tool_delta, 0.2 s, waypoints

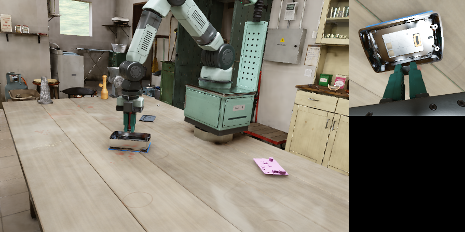R -150 331 966, 0 100 0, 100 0 -6, 14. Camera 420, 2 27 96, 100 -8 0

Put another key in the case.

R515466540500500497496
